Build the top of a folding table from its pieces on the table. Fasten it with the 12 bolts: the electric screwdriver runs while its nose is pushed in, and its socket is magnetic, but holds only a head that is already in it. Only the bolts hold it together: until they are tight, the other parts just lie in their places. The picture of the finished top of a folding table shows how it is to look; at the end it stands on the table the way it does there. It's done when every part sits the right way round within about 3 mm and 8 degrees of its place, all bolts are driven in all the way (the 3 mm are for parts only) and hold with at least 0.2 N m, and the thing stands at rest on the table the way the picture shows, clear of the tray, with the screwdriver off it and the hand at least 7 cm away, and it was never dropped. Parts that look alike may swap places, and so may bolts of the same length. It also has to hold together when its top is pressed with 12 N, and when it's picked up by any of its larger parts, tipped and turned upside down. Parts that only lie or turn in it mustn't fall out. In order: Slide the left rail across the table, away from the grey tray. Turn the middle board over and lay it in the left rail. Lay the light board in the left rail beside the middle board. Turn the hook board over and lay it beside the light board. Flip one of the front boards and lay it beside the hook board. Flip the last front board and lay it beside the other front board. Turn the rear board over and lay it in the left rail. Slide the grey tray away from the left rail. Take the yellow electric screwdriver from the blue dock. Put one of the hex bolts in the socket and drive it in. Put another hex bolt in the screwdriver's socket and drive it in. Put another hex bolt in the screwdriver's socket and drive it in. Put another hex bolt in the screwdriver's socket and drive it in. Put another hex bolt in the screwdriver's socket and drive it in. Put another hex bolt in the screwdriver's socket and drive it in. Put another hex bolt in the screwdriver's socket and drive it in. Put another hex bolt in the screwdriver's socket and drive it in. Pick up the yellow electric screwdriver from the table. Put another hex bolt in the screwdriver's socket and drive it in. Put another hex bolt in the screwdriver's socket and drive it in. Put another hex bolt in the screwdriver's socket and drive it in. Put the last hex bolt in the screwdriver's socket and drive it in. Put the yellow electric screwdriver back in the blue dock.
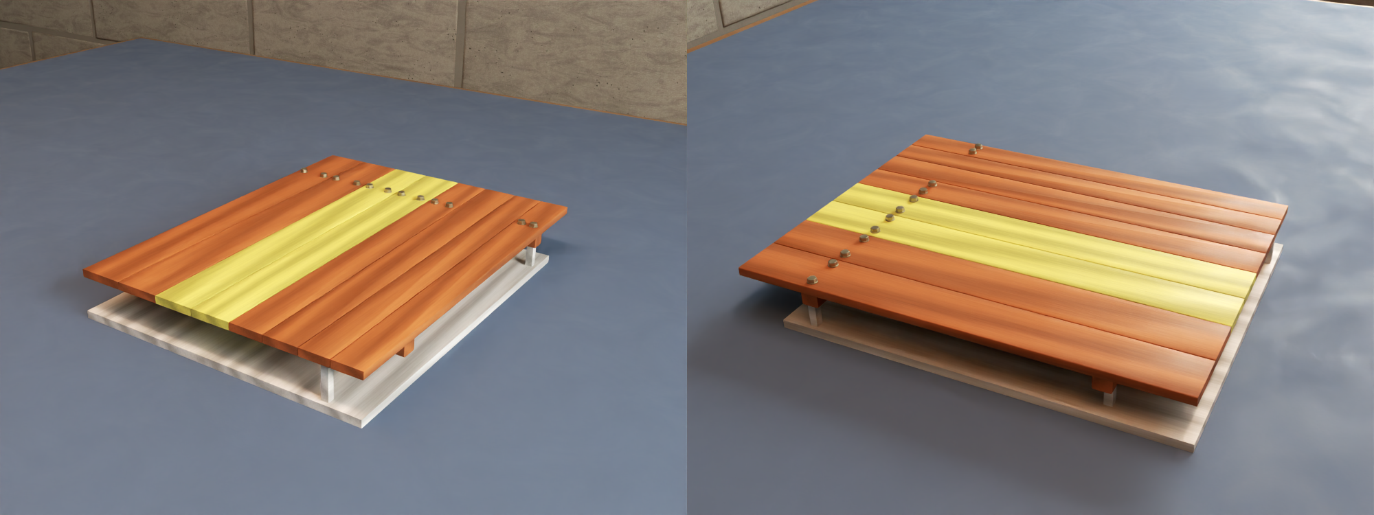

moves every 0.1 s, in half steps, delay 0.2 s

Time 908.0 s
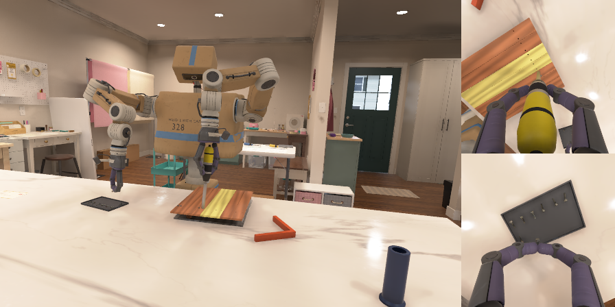C510 R392584512492600495445500583000t500492630i500506629e360489548 L479554487496599486438487423025t500521645i500480646e530469515

R469478518500612502500e491486509 L511502517489500511500
R467480520502612500500e485486511 L507498514490500507500
R466482523500614500500 L503490508
R464484525500614500500e471492518 L500484502
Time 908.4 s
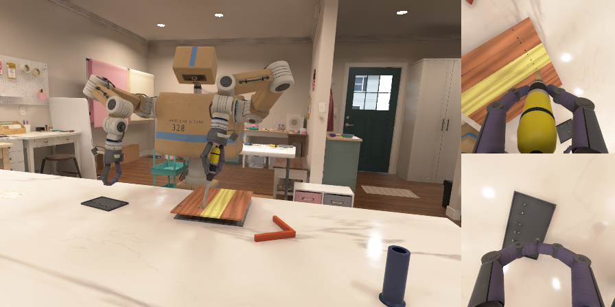C510 R385579513491600503525500597000t500492630i500506629e359485550 L483555490486596475440472425025t500521645i500480646e543471517

R464484525500612500500 L498476498502500498500i500533484
R464482525502612500500e464496525 L494472494506500496500
R464484525502612500500e462494527 L489472491511500491500
R464484525500614500500 L485470485515500487500
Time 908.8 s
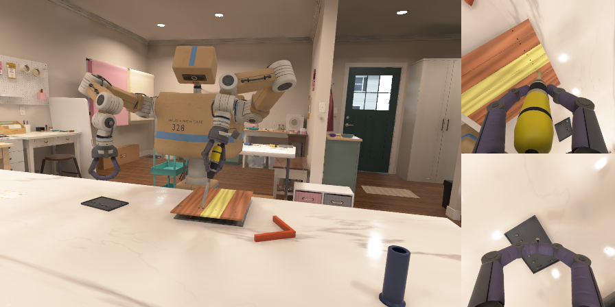C510 R377576517496600508584499555000t500492630i500506629e352483555 L483553491485595473440470426025t500521645i500479647e544470518

R464484525500614500500e455498537 L483472481519500485500
R462484525502612500500 L479474484519498485500
R464482525500614500500t500503498e457502545 L475474488519492485500e404486509
R466484525500612500500 L470474496515484487500
